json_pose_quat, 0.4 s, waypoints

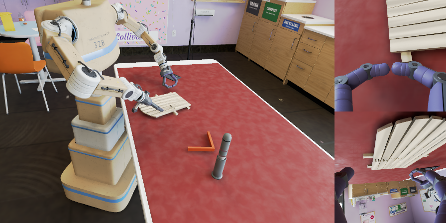R 392 -57 107, 24 72 -65, -87 45 18, 110, tips 0 -64 146, 0 63 147. L 423 298 35, 56 -44 -70, -71 -69 -14, 2, tips 0 10 128, 0 -9 128. Base. Camera 693 -1058 758, -18 81 -56, 97 25 6
{"right": {"position": [0.392, -0.057, 0.107], "rotation": [0.308, -0.438, 0.795, 0.286], "gripper": 0.110, "thumb": [0.000, -0.064, 0.146], "index": [0.000, 0.063, 0.147]}, "left": {"position": [0.423, 0.298, 0.035], "rotation": [0.090, 0.839, -0.383, 0.377], "gripper": 0.002, "thumb": [0.000, 0.010, 0.128], "index": [0.000, -0.009, 0.128]}, "base": [0.000, 0.000, 0.000]}

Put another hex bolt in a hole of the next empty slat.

{"right": {"position": [0.392, -0.058, 0.107], "rotation": [0.309, -0.438, 0.794, 0.285]}, "left": {"position": [0.410, 0.408, 0.034], "rotation": [0.028, 0.871, -0.432, 0.231], "gripper": 0.007, "thumb": [0.000, 0.012, 0.130], "index": [0.000, -0.012, 0.131]}, "base": [0.000, 0.001, 0.000]}
